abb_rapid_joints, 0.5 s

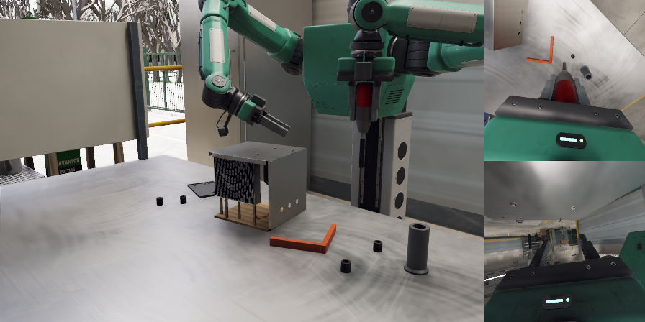R joints 118 3 -147 89 -149 -59 -131, 508 86 243, -51 70 -50, -79 -61 -4, 60. L joints 100 64 -89 111 -82 97 72, 528 340 305, 1 -1 -100, -41 91 -1, 34. Torso joints 628. Camera 1343 865 438, -64 -73 -24, -75 67 -3
T_ROB_R: MoveAbsJ [118.2,3.4,-146.6,88.9,-149.1,-59.1,-130.8], vmax, fine, tool0;
T_ROB_R: g_MoveTo 60.1;
T_ROB_L: MoveAbsJ [100.4,63.6,-89.2,111.3,-82.3,97.2,72.5], vmax, fine, tool0;
T_ROB_L: g_MoveTo 34.1;
Set_torso [628.1];

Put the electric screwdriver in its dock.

T_ROB_R: MoveAbsJ [118.2,3.4,-146.6,88.9,-149.1,-59.2,-130.9], vmax, fine, tool0;
T_ROB_L: MoveAbsJ [96.9,72.1,-88.5,103.4,-86.3,96.8,41.4], vmax, fine, tool0;
T_ROB_L: g_MoveTo 24.1;
